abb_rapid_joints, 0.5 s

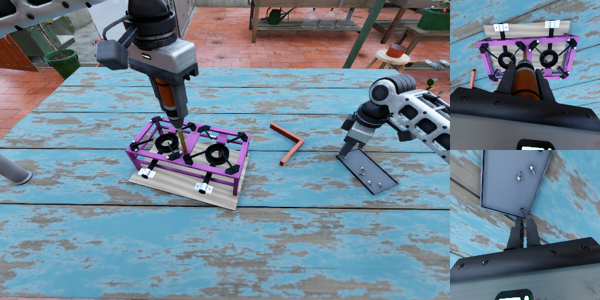R joints 46 51 -43 82 63 -95 -32, 481 -373 38, 0 -1 -100, -77 63 -1, 7. L joints 99 32 -81 103 100 -101 40, 413 101 250, 0 -1 -100, 53 85 0, 34. Torso joints 363. Base. Head 0 50. Camera 117 0 472, 64 0 -77, 0 -100 0
T_ROB_R: MoveAbsJ [45.9,51.3,-43.2,82.2,62.8,-95.0,-32.2], vmax, fine, tool0;
T_ROB_R: g_MoveTo 7.2;
T_ROB_L: MoveAbsJ [98.7,32.3,-81.4,103.0,100.3,-101.1,40.4], vmax, fine, tool0;
T_ROB_L: g_MoveTo 34.2;
Set_torso [362.8];
Set_base [0.0,0.0,0.0];
Set_head [-0.1,49.9];

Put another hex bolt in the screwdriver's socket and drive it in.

T_ROB_R: g_MoveTo 8.6;
T_ROB_L: MoveAbsJ [98.3,32.4,-81.6,103.2,99.9,-100.8,40.4], vmax, fine, tool0;
T_ROB_L: g_MoveTo 24.3;
Set_base [-0.1,0.0,0.0];
